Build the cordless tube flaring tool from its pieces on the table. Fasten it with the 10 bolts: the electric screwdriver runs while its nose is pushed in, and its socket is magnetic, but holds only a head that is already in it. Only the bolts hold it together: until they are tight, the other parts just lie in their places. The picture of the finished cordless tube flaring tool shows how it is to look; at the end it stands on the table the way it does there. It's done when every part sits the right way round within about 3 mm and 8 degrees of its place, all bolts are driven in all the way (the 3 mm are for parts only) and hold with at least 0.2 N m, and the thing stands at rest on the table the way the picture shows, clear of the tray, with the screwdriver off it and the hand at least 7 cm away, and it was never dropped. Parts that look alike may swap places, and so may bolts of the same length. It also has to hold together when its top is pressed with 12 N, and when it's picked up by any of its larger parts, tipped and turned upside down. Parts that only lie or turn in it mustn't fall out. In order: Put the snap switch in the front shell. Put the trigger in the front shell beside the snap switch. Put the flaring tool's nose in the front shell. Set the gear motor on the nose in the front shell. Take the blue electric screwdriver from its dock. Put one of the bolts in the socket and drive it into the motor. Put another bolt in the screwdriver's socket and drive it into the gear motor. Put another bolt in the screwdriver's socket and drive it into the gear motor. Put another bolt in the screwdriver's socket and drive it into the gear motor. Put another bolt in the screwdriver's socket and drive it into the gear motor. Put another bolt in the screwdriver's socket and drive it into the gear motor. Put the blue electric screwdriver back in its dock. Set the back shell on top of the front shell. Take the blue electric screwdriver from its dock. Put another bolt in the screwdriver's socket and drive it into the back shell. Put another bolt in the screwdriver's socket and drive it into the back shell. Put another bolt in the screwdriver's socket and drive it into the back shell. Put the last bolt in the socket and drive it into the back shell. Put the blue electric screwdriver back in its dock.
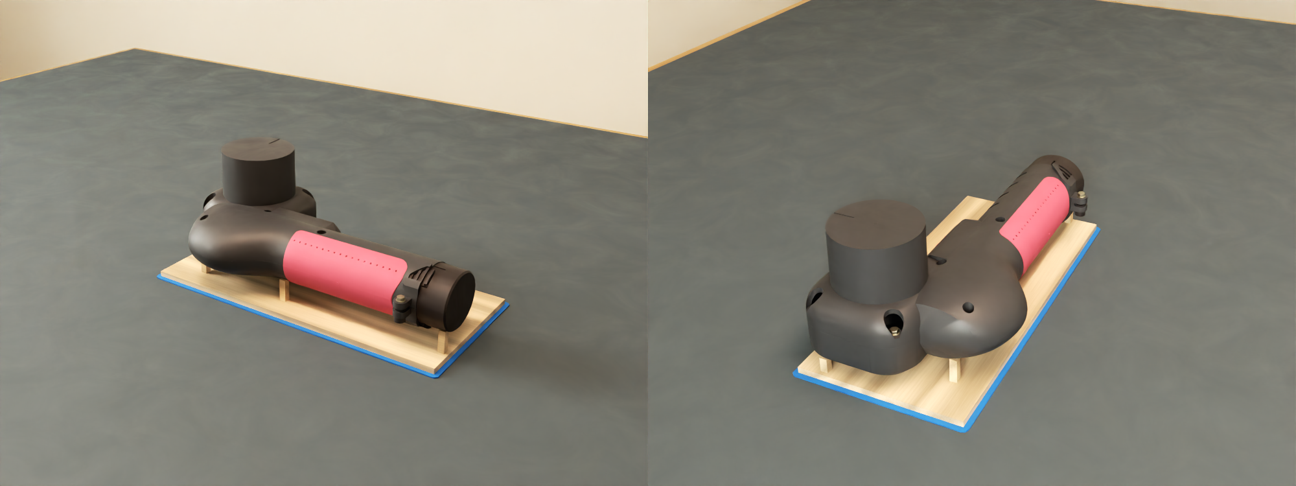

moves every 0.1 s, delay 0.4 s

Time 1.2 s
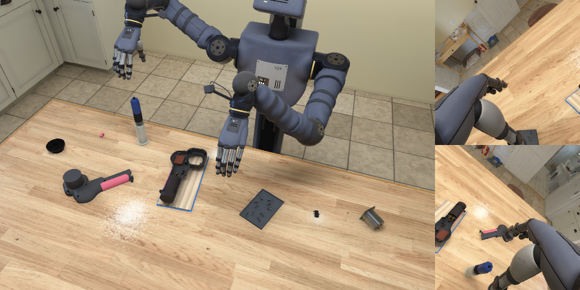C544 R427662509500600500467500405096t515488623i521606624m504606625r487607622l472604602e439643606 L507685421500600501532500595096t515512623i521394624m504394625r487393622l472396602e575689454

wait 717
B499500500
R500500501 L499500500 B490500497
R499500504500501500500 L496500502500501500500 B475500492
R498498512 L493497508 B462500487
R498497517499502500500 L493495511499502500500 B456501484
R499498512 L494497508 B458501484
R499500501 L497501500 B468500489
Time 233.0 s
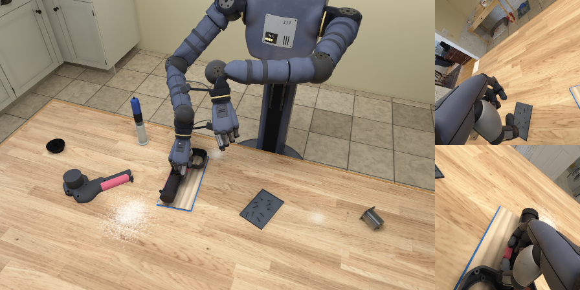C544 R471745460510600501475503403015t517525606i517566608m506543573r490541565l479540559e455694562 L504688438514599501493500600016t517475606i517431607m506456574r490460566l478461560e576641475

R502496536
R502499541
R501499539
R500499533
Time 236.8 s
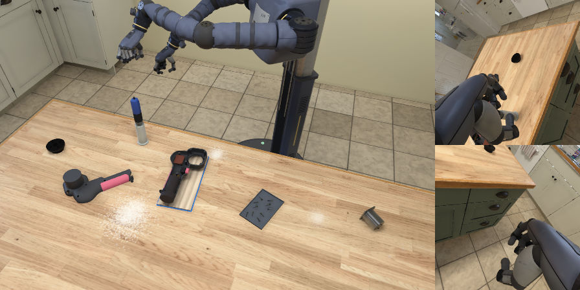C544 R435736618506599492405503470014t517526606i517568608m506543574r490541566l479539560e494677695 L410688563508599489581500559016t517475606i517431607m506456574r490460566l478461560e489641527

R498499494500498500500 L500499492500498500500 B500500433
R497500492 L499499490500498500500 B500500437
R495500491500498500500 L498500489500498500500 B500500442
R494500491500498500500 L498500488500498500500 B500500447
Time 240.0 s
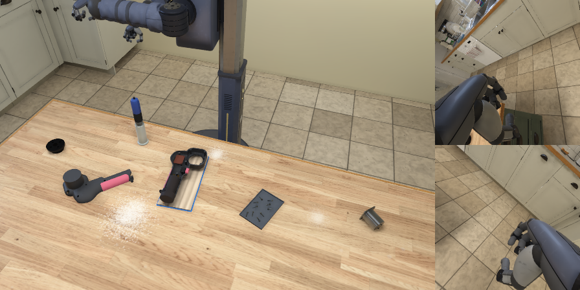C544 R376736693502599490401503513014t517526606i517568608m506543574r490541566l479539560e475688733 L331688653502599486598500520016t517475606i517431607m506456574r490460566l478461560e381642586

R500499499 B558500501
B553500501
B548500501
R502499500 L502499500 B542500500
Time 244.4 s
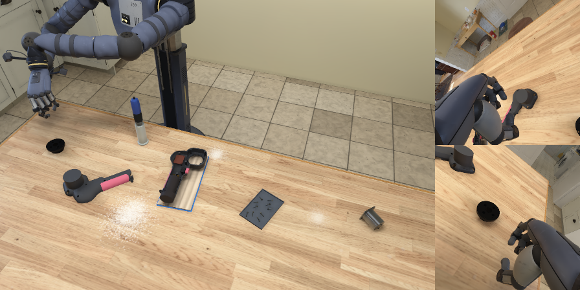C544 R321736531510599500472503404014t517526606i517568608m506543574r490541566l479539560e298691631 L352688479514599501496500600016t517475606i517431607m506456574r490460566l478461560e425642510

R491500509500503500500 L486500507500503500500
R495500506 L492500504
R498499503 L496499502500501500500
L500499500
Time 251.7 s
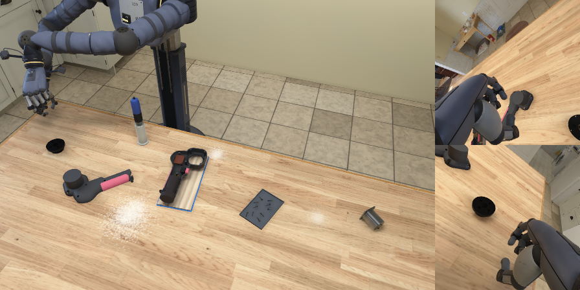C544 R317736535510599500468503405014t517526606i517568608m506543574r490541566l479539560e295687636 L346688482514599499500501600026t518480615i515422618m506456574r490460566l478461560e420641514

hold
hold
hold
hold
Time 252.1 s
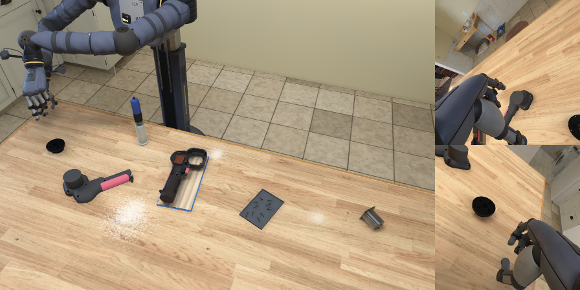C544 R317736535510599500468503405014t517526606i517568608m506543574r490541566l479539560e295687636 L346688482514599499500501600070t516511624i515396624m506456574r490460566l478461560e420641514

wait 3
L500501500t500491501i500504501
L498506501500502500500t500484501i500512501
L495513503500505501500t500485501i500512501
L492521506501509502500t500487500i500508499
L491529507501512502500t500487500i500508499
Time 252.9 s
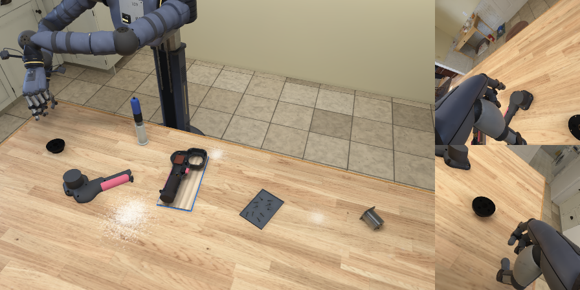C544 R317736535510599500468503405014t517526606i517568608m506543574r490541566l479539560e295687636 L346688482514599499500501600068t515510623i515397625m506456574r490460566l478461560e420641514

L488536508501514502500t500486500i500511500
L486541510501516503500t500487500i500512500
L485544511502518503500t500490500i500512500e504522501
L485546509502518503500t500492500i500512500
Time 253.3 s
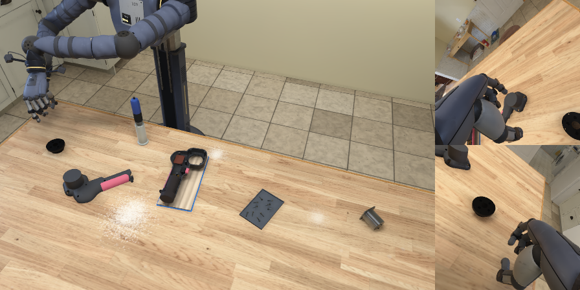C544 R317736535510599500468503405014t517526606i517568608m506543574r490541566l479539560e295687636 L343697484512599499513500599043t515492624i515411625m506456574r490460566l478461560e421647514

L485546508501517504500t500500499i500503500m500500499
L486545508501517504500t501495499i501507499m500500497r500500498l501500498
L487542507501517503500t501489498i501511498r500500497l501500497
L489538507501516503500m500500497r500500497e501526509
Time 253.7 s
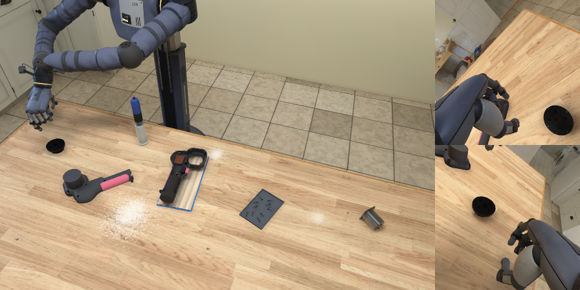C544 R317736535510599500468503405014t517526606i517568608m506543574r490541566l479539560e295687636 L336716488508600499538498593022t515478624i515426625m506456574r490460566l478461560e422657515

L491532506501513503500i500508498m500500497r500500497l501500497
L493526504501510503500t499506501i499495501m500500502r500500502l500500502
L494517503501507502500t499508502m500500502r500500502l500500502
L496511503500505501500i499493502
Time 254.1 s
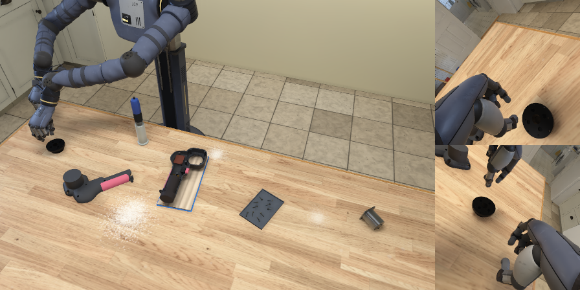C544 R317736535510599500468503405014t517526606i517568608m506543574r490541566l479539560e295687636 L330733491504600499558499582010t516471623i516435624m506456572r490460564l479461557e422665517

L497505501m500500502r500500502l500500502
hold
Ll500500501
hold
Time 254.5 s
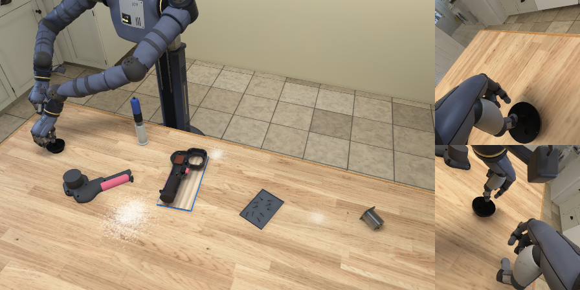C544 R317736535510599500468503405014t517526606i517568608m506543574r490541566l479539560e295687636 L327743493501600500569500572014t515474624i515432625m506456572r490460565l479461558e421673521

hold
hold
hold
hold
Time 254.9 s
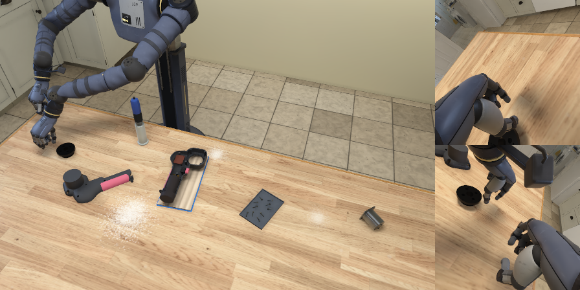C544 R317736535510599500468503405014t517526606i517568608m506543574r490541566l479539560e295687636 L327744493501600499569500572016t515475624i515431625m506456574r490460566l479461560e421673522

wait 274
L500496500
L500490500
L501484501
L501481501
L500481501
L501486500
L501491500
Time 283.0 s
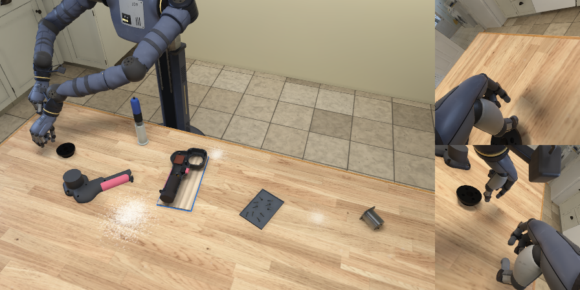C544 R317736535510599500468503405014t517526606i517568608m506543574r490541566l479539560e295687636 L327741493501600499569500572016t515475624i515431625m506456574r490460566l479461560e421672521

hold
hold
hold
hold
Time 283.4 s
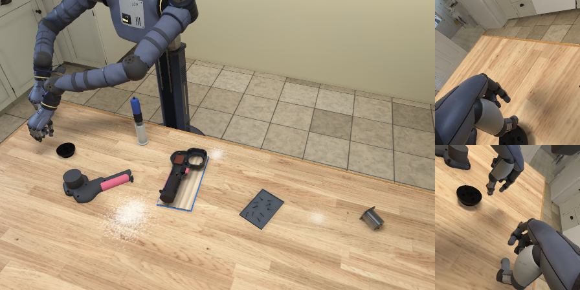C544 R317736535510599500468503405014t517526606i517568608m506543574r490541566l479539560e295687636 L327734493501600499569500572016t515475624i515431625m506456574r490460566l479461560e423669518

hold
B499500502
R503500496500499500500 L505500497500499500500 B493500513
R511500489500497500500 L515499490500497500500e513497491 B483500531
R521498481500495500500 L529498483500494501500 B475499548
R527497480500494501500 L536497482500493501500 B470498558
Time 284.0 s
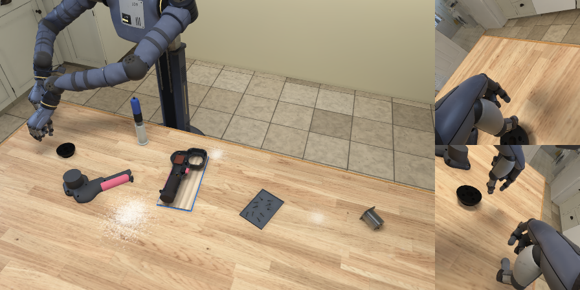C544 R317736535510599500468503405014t517526606i517568608m506543574r490541566l479539560e295687636 L327733493501600499569500572016t515475624i515431625m506456574r490460566l479461560e423669518

R523498484500494501500 L530499487501495500500 B470498558
B474499547
R491501504500502500500 L489501504500502500500 B482499531
R477502513500505499500 L471501509500505499500 B491500514
